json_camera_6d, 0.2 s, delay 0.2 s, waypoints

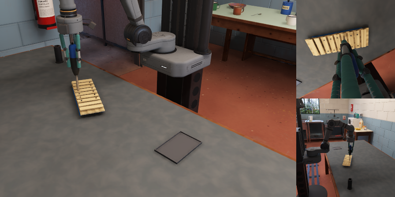R -313 -151 1173, -1 87 49, -80 -30 52, 34. Base. Camera 612, 1 -87 -49
{"arm": {"position": [-0.313, -0.151, 1.173], "rotation": [-0.601, 0.382, -0.702, -0.799, -0.300, 0.521], "gripper": 0.034}, "base": [0.000, 0.000, 0.000]}

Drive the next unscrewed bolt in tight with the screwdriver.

{"arm": {"position": [-0.312, -0.176, 1.158], "rotation": [-0.558, 0.397, -0.728, -0.830, -0.279, 0.484], "gripper": 0.020}, "base": [0.000, 0.000, 0.000]}
